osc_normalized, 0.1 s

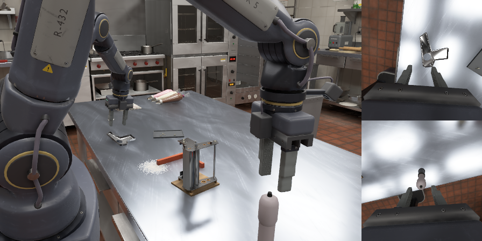R 431 -331 277, 0 0 -100, -17 -98 0, 50. L 411 616 109, -12 13 -98, 99 9 -11, 50. Base. Camera 69 -699 529, 42 86 -30, 90 -45 0

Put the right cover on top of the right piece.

[0.000, 0.002, 0.000, 0.000, 0.000, 0.000, 0.10, -0.008, 0.094, -0.063, 0.026, -0.007, 0.103, 0.09, 0.000, 0.000, 0.000]
